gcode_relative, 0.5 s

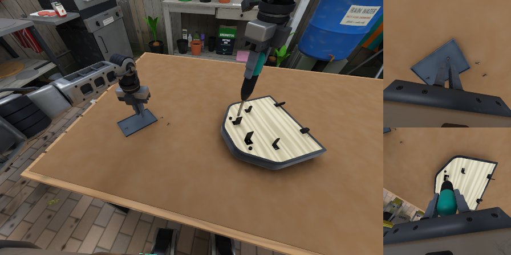R 516 -141 270, 0 1 -100, 69 -72 0, 35. L 558 256 42, 0 0 -100, -7 -100 0, 10. Base. Head 4 50. Camera 117 5 486, 64 4 -77, 7 -100 0

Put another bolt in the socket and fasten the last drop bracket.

T1 G91 G1 X0.0 Y0.0 Z0.0 A0.0 B0.0 C0.0 S25.0
T2 G91 G1 X0.6 Y0.3 Z-5.7 A0.0 B0.2 C-0.1 S10.0
